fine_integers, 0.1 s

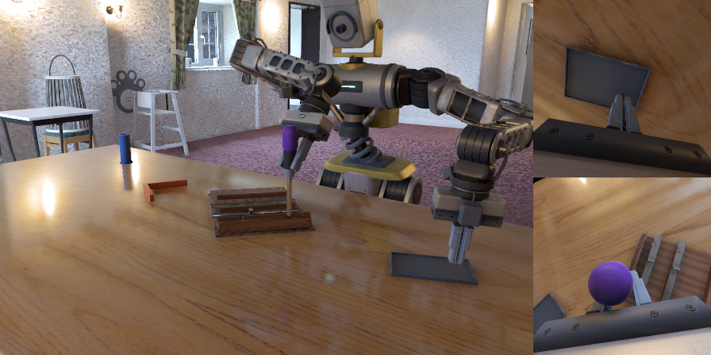R 500 80 919, 52 -10 -84, -20 -98 0, 29. L 496 447 798, 0 -8 -100, -41 91 -7, 2. Base. Camera 1312 636 1151, -77 -59 -26, -61 79 0
49977,7994,91892,29534,-2922,8566,2899,49551,44713,79776,6621,-30525,1166,179,0,0,0

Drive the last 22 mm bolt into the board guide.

49925,8071,91399,29595,-2892,8417,0,48602,40898,80646,8418,-29270,3397,0,0,0,0
